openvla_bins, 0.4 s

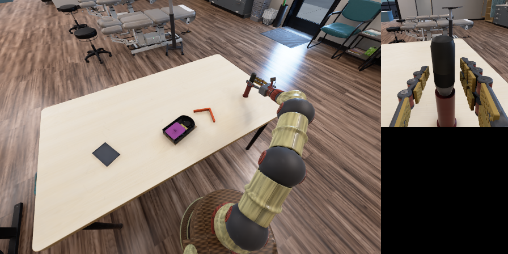R 464 -347 1047, -38 -62 69, 92 -32 23, 56. Base. Camera 794, 0 -59 -81

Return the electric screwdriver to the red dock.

137 144 111 128 128 128 137 128 128 128
